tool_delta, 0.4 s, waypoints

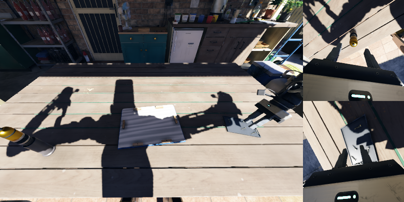R 484 438 258, -46 87 -18, 29 34 90, 38. L -457 241 145, 0 100 -1, 71 0 -70, 68. Base. Head 1 47. Camera 482, 0 73 68, 100 0 0

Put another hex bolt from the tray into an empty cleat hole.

R499496502500519444500 L500500500 B500500500 E499495
